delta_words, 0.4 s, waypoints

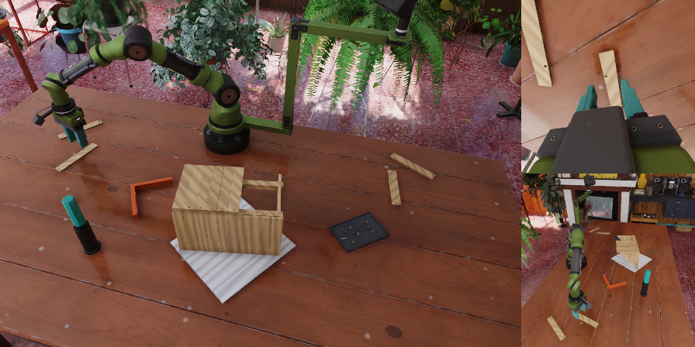R -609 831 1004, 0 100 -1, 86 0 -52, 44. Camera 887, 2 70 72, 100 -2 0

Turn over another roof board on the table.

R right 30 down 34 away 38 tipaway 0 open 4
